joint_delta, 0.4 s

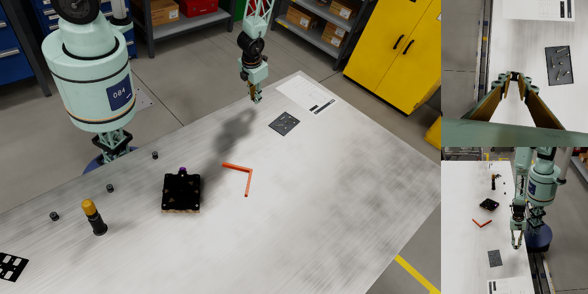R joints -40 59 124 -20 -20 -4, 543 476 75, 14 26 -96, 90 -43 1, 23. Torso joints 303. Base. Camera 876 -629 1011, -26 59 -76, 86 50 9

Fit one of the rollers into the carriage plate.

R522481544735535216487 B500500500
